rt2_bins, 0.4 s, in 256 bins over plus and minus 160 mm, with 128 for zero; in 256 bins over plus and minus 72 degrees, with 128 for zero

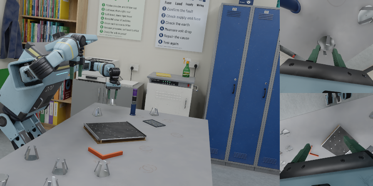R 367 -228 353, 1 0 -100, 0 100 0, 110. L 428 395 111, 0 1 -100, -88 -48 0, 43. Base. Camera 1062 -1913 649, -17 97 -20, 97 20 11

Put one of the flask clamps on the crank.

0 128 128 128 128 128 128 0 140 102 160 128 128 122 179 128 128 128
